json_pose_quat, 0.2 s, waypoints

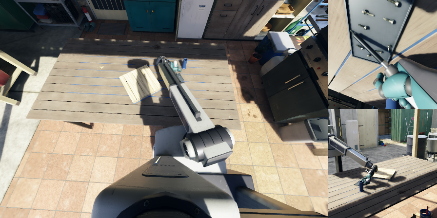R 751 21 58, 6 -100 7, 21 -5 -98, 0, tips 35 65 102, 19 32 74, 5 29 74, -8 26 69, -20 27 70. Base. Camera 11 174 884, 36 1 -93, 3 -100 0
{"arm": {"position": [0.751, 0.021, 0.058], "rotation": [0.099, 0.051, 0.681, -0.723], "gripper": 0.000, "thumb": [0.035, 0.065, 0.102], "index": [0.019, 0.032, 0.074], "middle": [0.005, 0.029, 0.074], "ring": [-0.008, 0.026, 0.069], "little": [-0.020, 0.027, 0.070]}, "base": [0.000, 0.000, 0.000]}

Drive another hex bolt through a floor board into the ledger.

{"arm": {"position": [0.755, 0.023, 0.062], "rotation": [0.100, 0.048, 0.683, -0.722], "thumb": [0.034, 0.068, 0.100], "index": [0.019, 0.032, 0.073], "middle": [0.005, 0.029, 0.075], "ring": [-0.009, 0.029, 0.053], "little": [-0.017, 0.027, 0.050]}}
